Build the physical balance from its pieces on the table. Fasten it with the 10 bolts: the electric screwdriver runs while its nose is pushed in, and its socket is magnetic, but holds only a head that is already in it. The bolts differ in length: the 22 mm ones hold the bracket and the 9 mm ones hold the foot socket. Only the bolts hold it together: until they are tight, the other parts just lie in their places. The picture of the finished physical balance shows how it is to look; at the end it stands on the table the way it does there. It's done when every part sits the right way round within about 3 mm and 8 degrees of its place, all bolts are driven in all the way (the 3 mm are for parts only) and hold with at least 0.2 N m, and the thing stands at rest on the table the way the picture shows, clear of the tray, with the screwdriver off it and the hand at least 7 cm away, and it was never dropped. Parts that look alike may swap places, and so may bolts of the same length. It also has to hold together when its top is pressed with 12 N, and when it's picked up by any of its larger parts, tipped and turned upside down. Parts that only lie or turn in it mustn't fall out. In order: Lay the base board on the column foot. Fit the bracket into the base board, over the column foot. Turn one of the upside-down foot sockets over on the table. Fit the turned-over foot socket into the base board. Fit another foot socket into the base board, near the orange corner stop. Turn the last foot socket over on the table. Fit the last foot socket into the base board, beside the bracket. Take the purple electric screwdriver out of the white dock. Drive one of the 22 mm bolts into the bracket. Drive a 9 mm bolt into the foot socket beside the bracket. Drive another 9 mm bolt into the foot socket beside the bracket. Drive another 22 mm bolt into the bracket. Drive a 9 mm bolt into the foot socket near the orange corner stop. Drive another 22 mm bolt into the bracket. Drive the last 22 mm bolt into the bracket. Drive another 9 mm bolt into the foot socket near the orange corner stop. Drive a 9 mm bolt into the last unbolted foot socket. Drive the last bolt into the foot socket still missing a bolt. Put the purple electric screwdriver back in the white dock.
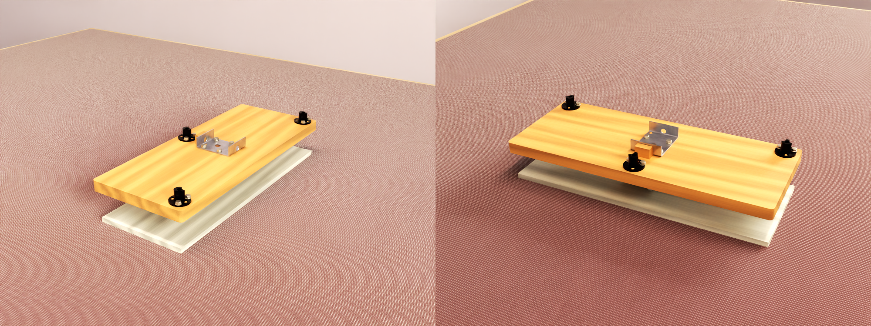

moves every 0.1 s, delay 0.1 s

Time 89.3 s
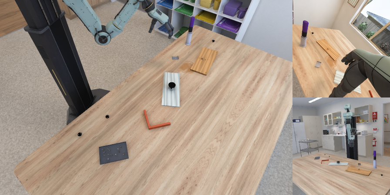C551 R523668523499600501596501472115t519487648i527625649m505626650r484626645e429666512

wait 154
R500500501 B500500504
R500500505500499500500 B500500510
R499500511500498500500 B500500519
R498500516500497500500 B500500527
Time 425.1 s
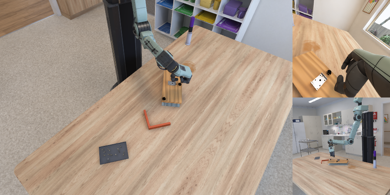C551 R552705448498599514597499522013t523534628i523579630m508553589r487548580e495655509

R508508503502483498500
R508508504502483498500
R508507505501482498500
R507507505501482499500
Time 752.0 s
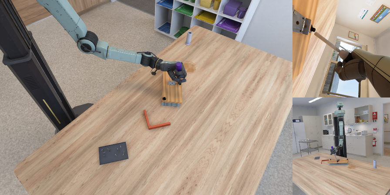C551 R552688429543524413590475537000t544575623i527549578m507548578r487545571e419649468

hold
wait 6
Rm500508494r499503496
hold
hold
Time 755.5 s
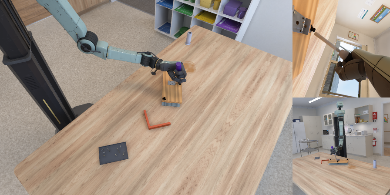C551 R552688429543524413590475537000t544575623i527549578m507548578r487545571e419649468

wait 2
Ri501507492r500504496
Rm500508494
hold
R497500495504502499500
R491499485510505497500
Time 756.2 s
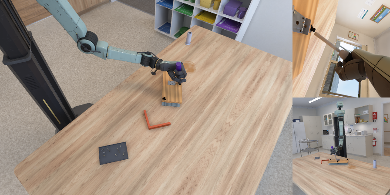C551 R552689429542524413590475536000t544575623i527549578m507548578r487545571e419650467

R485499478515508496500
R483501476517509496500
R483503477516509496500
R484507478516509496500
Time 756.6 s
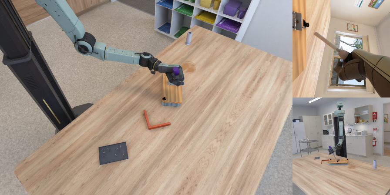C551 R546690420534541415591463519000t544575623i527549578m507548578r487545571e414651465

R484510480516509495500
R482510481516510495500
R481511482515510495500r499503496
R481512484515510495500
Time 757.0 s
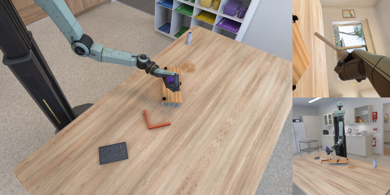C551 R538695411526558423589455496000t544575623i527549578m507548578r487545571e410652464

R482512485515510495500
R483512485515510494500
R483512487515510494500
R483512488514510495500r500504496
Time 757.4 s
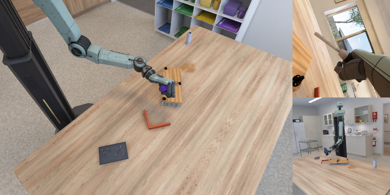C551 R530702405521573435583451472000t544575623i527549578m507548578r486545570e407653463

R483511490514510494500
R483511492514511494500
R483511493514511494500
R484511494514510494500
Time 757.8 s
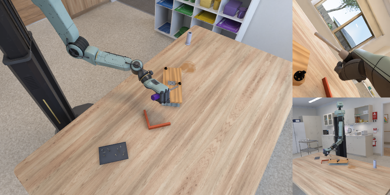C551 R522708401519584448572452449000t544575623i527549578m507548578r487545570e404654462

R484511494514511494500
R485510495513511493500m499508495
R485510497513511493500r500504497
R485510498513511494500
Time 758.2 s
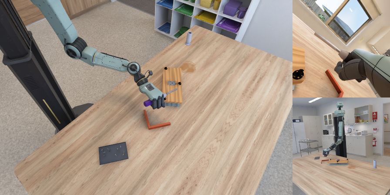C551 R515713399521591464557458429000t544575623i527549578m507548578r487545570e401655462

R486509498513511494500
R488508499513511493500
R489507499513512493500
R489506500513512494500i501507493
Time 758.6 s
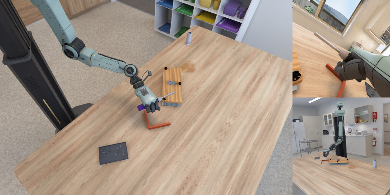C551 R510718399526594479540469413000t544575623i527549578m507548578r487545571e399655462

R489506501513511494500
R490506501512511493500m500508494
R490505501512512493500
R492503502512512493500
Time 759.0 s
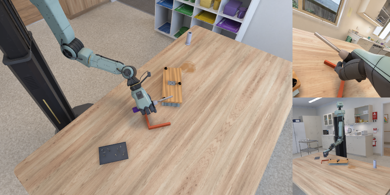C551 R506721400533594492521484403000t544575623i527549578m507548578r487545571e397655462

R493503502512512494500
R494503502512512494500
R495501503512512493500
R495499503511512493500m501508495
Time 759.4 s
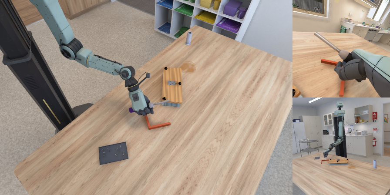C551 R503722402543590502501502400000t544575623i527549578m507548578r487545571e395656462

R495499503511512493500
R496499503512512493500
R497498502512512494500m500508494r499503496
R498497501511512494500
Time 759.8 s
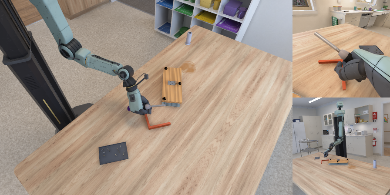C551 R502722403554584509483521404000t544575623i527549578m508548578r487545571e394656462

R498497501511512493500
R499496501512512493500
R499495501512512493500
R500494501511512493500i501507492
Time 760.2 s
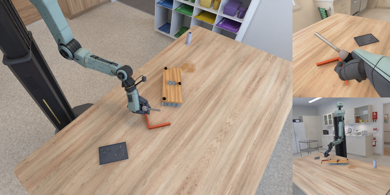C551 R502720404565575512469540414000t544575623i527549578m507548578r486545570e394656462

R500494501511512494500
R500494499511512493500
R501495498511512493500m499508495
R501496498512512493500
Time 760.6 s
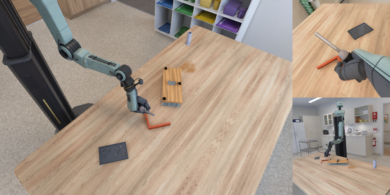C551 R502718404575565511460558429000t544575623i527549578m507548578r486545570e393656461

R502495498512512493500r500504497
R501496497511512493500
R501496496511511493500
R501497495511511494500
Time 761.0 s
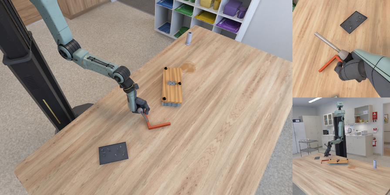C551 R504716403583555507456574450000t544575623i527549578m507548578r487545571e393656460

R501496494511512494500
R501496493512512493500
R501496492512512493500m500508494
R500496491511512493500
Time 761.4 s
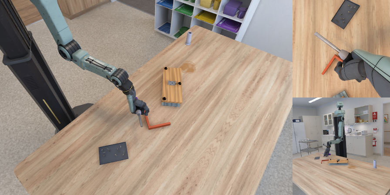C551 R505714399590544500457586473000t544575623i527549578m507548578r487545571e394656459

R500495491511512493500
R501494490512511493500
R501493489512511493500i500507493
R500493487512511492500
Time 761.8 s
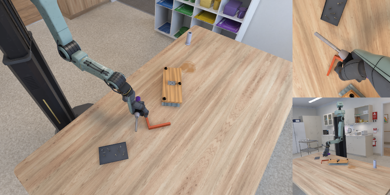C551 R506711395593535490465594496000t544575623i527549578m507548578r487545571e395655457

R499493486511512492500
R498493486511511493500
R497493486512511493500
R496492485512511492500
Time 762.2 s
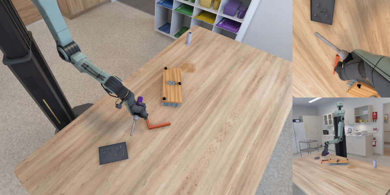C551 R505708388594526479478596519000t544575623i527549578m507548578r487545571e395655455

R496492484512511492500
R496492483512511492500
R495492482512510491500
R494492482512510491500r500504496
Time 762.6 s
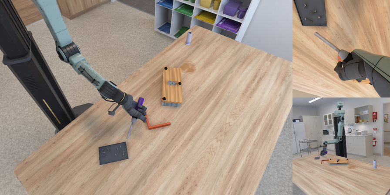C551 R504704380593518467496592539000t544575623i527549578m507548578r487545571e395655453

R493492482512510491500i501507492
R492492481512510491500
R490493480512510491500m501508495
R490492480512510491500
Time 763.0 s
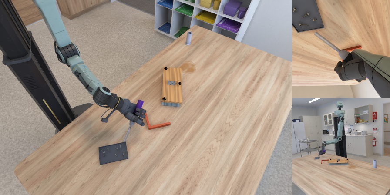C551 R501701371589512456516582555000t544575623i527549578m507548578r487545571e394654450

R489492479512510491500
R488492478512510490500
R486492478512509490500
R485493478512509490500
